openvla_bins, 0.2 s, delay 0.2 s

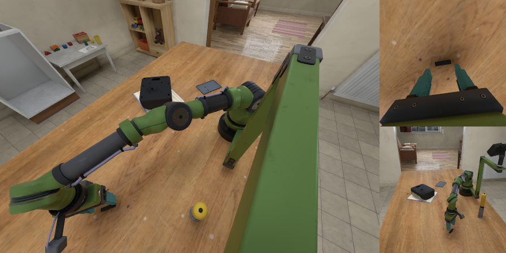R -288 254 415, 0 59 81, -94 28 -21, 57. Camera 537, 0 -59 -81

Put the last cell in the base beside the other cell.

128 129 128 128 128 128 153
